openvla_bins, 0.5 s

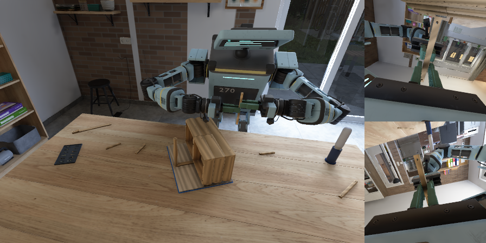R 237 -54 847, 98 11 -17, 21 -53 82, 12. L 254 -74 829, -98 -11 18, -21 53 -82, 17. Base. Camera 1468, 0 -84 -54

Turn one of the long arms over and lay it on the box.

128 128 128 128 128 128 20 135 129 127 128 128 128 73 128 128 128
